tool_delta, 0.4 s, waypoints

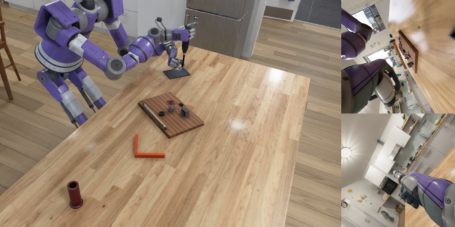R 173 607 1533, 70 -8 71, 71 -5 -70, 0, tips 66 95 80, 22 37 77, 5 35 75, -11 32 73. L 136 831 1484, 78 19 -60, 61 2 79, 0, tips 18 -40 106, 20 -50 107, 7 -44 66, -10 -42 58. Base. Camera 1717, 5 62 79, 100 -8 0

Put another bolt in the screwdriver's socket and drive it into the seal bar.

R500500500500500500500t499500500i501502493m500503493r500502496 L497500500493500499500t500497498i500502499m500500500r500500501 B500500500
